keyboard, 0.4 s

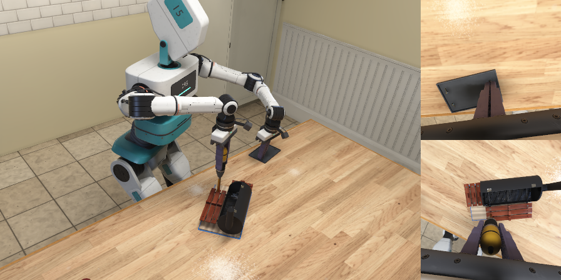R 96 904 1205, 0 100 0, -48 0 -88, 36. L 305 1077 1510, -12 99 12, -70 0 -71, 2. Base. Camera 1094, 3 55 83, 100 -6 0

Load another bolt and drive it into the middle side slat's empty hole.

R> d1 f4 x10 L> x2
